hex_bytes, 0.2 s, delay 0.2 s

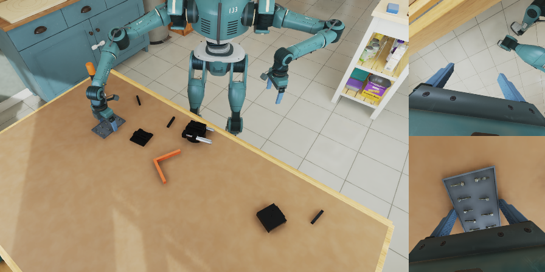R -489 1005 905, 0 100 0, 82 0 -58, 96. L 337 855 969, 0 100 0, -24 0 97, 100. Base. Camera 1019, 0 77 64, 100 0 0

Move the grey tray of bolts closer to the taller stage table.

80880A7A6800800800384800800800800800800181800800800
